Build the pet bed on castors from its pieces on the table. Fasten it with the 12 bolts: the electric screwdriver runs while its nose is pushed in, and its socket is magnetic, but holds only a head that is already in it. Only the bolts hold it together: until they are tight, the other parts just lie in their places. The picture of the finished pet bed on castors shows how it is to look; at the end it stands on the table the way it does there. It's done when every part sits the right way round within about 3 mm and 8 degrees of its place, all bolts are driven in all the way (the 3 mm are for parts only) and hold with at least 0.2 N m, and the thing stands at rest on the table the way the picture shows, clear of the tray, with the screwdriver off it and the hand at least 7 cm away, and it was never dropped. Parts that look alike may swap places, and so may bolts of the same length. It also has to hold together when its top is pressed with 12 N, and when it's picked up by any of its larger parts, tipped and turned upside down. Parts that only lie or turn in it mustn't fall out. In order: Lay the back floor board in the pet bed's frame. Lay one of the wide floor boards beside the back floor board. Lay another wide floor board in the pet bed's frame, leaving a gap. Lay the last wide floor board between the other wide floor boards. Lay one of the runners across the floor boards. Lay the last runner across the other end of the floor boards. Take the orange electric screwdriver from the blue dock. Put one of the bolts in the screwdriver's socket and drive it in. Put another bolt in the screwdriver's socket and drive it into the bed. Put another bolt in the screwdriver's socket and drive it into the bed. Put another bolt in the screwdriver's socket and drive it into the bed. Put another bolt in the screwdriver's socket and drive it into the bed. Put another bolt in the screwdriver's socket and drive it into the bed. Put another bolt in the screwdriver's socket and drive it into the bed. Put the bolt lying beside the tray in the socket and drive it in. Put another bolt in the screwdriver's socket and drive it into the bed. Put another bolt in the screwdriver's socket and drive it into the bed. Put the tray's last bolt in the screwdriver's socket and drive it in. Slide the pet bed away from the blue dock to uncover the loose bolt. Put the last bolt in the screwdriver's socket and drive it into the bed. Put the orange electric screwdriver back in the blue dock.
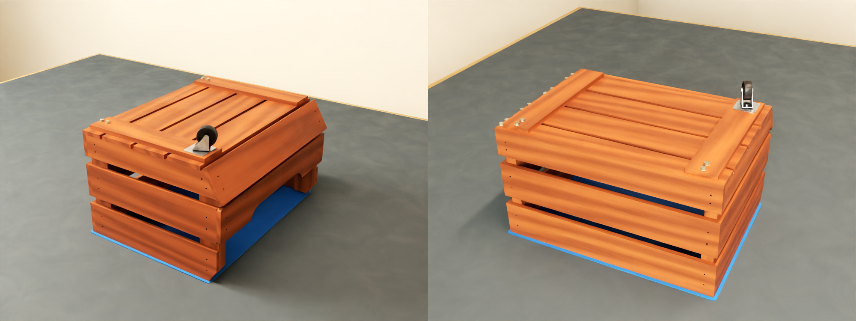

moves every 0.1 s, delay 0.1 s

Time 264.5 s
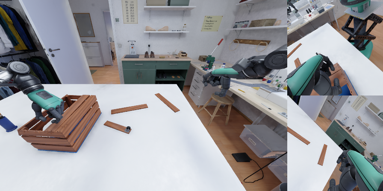C533 R576557342495599516475483595031t516515608i515579609m506544574r490540566l479539560e623546243 L400581316481596479402483511013t517473606i517433607m506457574r490460566l479461560e379548252 E500523

hold
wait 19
L500500500
L500502500
L500505500
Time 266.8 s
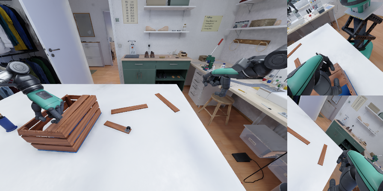C533 R576557342495599516475483595031t516515608i515579609m506544574r490540566l479539560e623546243 L400581316482596479402483511013t517473606i517433607m506457574r490460566l479461560e379548252 E500523

L500508500
L500511499
L500512499
L500512499
